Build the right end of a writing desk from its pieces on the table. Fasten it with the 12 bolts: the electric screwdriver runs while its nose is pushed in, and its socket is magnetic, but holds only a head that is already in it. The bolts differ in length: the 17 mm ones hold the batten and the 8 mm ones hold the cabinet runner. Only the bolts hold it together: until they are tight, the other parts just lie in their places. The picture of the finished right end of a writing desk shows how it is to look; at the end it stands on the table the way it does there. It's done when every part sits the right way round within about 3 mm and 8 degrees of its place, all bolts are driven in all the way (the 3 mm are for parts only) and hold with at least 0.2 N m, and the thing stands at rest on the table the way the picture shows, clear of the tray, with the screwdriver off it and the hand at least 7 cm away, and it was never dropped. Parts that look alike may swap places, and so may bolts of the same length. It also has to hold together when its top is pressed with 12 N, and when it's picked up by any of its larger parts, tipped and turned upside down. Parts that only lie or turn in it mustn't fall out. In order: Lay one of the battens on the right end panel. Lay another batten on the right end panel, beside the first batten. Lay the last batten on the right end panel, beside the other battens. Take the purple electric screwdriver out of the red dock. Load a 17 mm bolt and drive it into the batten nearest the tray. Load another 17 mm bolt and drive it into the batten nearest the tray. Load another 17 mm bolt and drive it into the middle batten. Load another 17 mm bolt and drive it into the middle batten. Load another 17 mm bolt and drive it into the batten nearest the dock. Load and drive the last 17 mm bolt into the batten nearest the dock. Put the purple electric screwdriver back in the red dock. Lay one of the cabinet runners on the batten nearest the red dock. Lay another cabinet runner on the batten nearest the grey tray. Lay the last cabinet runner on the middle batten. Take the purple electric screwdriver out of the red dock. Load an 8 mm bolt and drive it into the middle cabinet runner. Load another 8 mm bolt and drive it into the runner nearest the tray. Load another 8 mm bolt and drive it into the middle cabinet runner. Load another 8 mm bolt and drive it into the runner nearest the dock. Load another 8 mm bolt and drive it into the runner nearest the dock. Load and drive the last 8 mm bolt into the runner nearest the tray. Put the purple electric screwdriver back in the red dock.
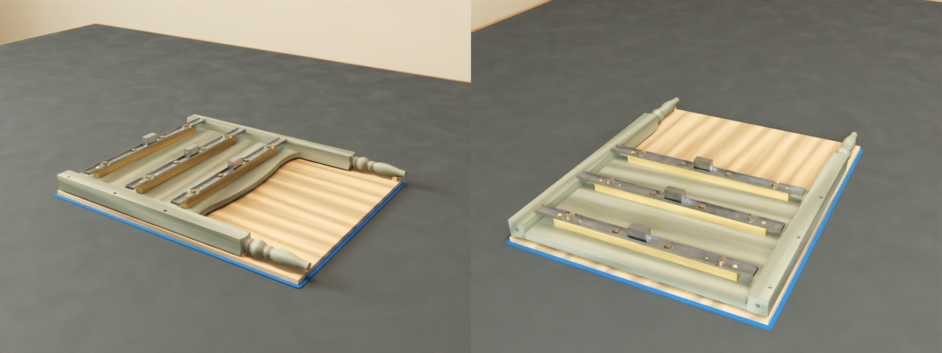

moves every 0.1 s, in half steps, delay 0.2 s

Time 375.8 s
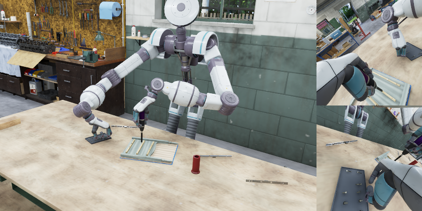C519 R414706671500600500598500518000t524544633i527573636m509554593e415627765 L478667652502600503573496569023t520470653i533427654m509425654e609635661

L500500500
hold
hold
hold
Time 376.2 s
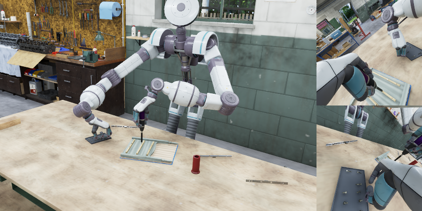C519 R414706671500600500598500518000t524544633i527573636m509554593e415627765 L478667652502600503573496569023t520470653i533427654m509425654e609635661

hold
L501500503
L502500501
L500500500
hold
